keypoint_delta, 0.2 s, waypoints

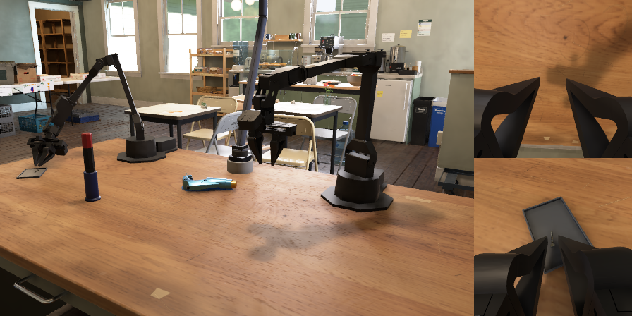R -759 421 1450, -12 70 -70, -99 0 16, 14. L 77 278 993, -1 100 0, 84 1 -54, 34. Camera 450, 0 26 96, 100 0 0

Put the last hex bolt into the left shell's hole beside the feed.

R500503500500501500500501499 L500500500
